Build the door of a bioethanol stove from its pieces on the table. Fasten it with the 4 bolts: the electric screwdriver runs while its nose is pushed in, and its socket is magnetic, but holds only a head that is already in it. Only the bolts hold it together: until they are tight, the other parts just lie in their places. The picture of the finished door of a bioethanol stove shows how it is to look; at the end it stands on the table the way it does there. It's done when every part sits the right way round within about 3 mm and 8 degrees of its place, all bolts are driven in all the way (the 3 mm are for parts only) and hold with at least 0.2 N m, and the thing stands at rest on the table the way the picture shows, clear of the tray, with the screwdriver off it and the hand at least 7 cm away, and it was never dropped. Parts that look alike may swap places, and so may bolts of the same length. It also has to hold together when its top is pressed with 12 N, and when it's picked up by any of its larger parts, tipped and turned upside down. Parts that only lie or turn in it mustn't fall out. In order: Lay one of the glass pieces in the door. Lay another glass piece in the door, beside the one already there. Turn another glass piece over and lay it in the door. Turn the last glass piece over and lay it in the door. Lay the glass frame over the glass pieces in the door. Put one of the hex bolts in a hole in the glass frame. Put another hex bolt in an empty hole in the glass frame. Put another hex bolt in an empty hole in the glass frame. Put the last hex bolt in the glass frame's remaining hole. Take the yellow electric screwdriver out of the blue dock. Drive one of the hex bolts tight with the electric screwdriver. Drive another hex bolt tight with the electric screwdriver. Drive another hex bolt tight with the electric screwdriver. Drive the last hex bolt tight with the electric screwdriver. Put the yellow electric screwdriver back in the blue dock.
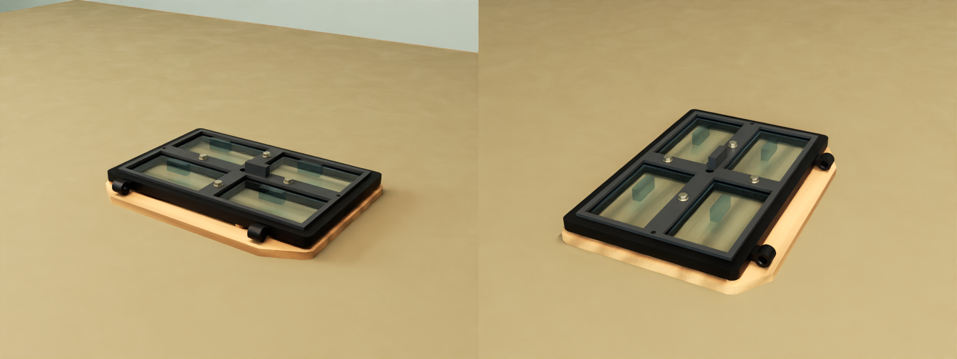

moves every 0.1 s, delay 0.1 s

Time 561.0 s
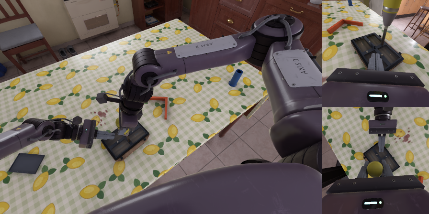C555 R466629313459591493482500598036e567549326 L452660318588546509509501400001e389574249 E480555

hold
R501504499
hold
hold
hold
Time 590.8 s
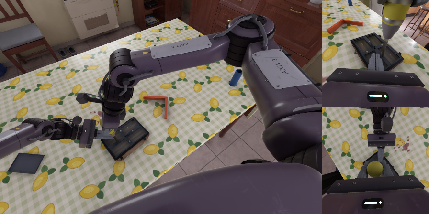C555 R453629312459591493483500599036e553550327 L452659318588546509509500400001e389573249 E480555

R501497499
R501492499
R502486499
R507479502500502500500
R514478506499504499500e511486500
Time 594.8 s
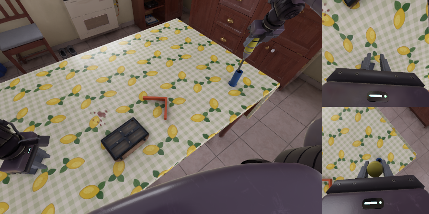C555 R609604408500591541600500500036e607542305 L404638283500600500509500400026e375542220 E480555

R509500505
R504499501
hold
hold
hold
hold
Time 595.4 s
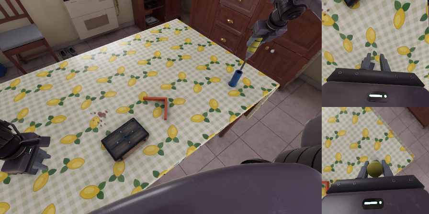C555 R611606410500591541600500500036e605542307 L404639283500600500509500400026e375542220 E480555

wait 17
R498500497
R498504497
R498511496500501500500
R498517496
R498522496
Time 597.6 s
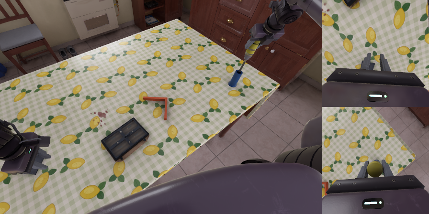C555 R611612410500591541600500499036e606544306 L404639283500600500509500400026e376542220 E480555

R498527496
R499528497
R499528498
R499523498
R499517497
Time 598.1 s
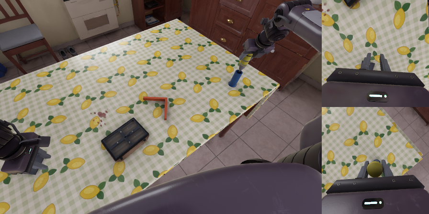C555 R610628409500591541600500499036e606550307 L404639283500600500509500400026e375542220 E480555

R499511497
R499507498
R499504498
R499502498
R499501498
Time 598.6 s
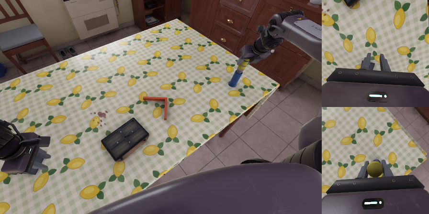C555 R611633409501591541600500499036e606552307 L404639283500600500509500400026e375542220 E480555

hold
hold
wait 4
R498500498500500500529
hold
hold
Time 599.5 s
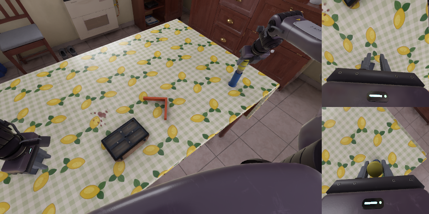C555 R611633409501591541600499499036e605552307 L404639284500600500509500400026e376542220 E480555

hold
hold
hold
R501498498
hold
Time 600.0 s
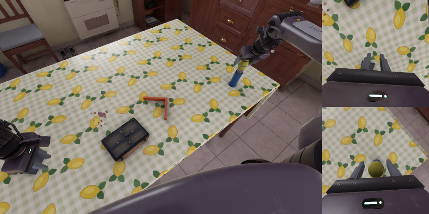C555 R610633409501591541600500499065e606552307 L404639283500600500509500400026e376542220 E480555

hold
hold
R499497498
R499493495
R499486492
R499479489
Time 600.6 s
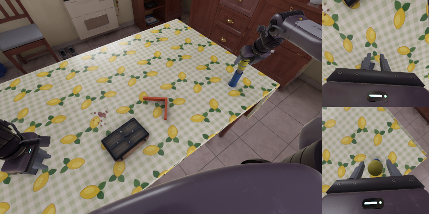C555 R610630408501591541600500499065e608551305 L404639283500600500509500400026e376542220 E480555

R500473486
R500468484
R500467484
R500470486
R500476489
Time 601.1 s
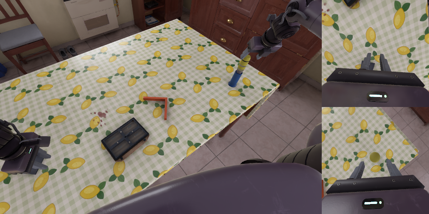C555 R611615401501591542600500499065e615547298 L404639284500600500509500400026e376542220 E480555

R499484492
R499491495
R500496498
hold
hold
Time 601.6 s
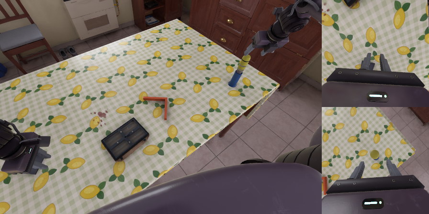C555 R611610399501591541600500499065e616546296 L404639284500600500509500400026e376542220 E480555

hold
hold
hold
hold
hold
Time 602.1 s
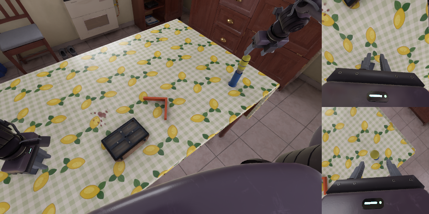C555 R611610399501591541600500499065e616546296 L404639284500600500509500400026e376542220 E480555

hold
hold
hold
hold
hold
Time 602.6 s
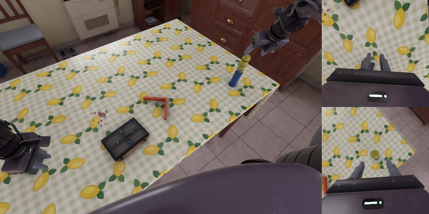C555 R611610399501591541600500499065e616546296 L404639284500600500509500400026e376542220 E480555

done
